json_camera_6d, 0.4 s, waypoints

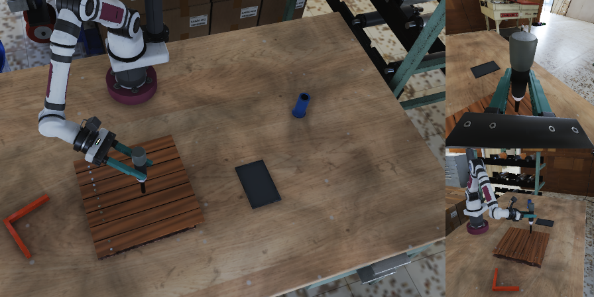R -194 51 1088, 87 46 16, -32 79 -51, 29. Camera 1210, 8 -52 -85
{"arm": {"position": [-0.194, 0.051, 1.088], "rotation": [0.367, -0.396, -0.842, -0.325, 0.794, -0.515], "gripper": 0.029}}

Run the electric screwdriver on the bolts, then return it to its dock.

{"arm": {"position": [-0.312, 0.042, 1.102], "rotation": [0.336, -0.343, -0.877, -0.543, 0.691, -0.478], "gripper": 0.000}}
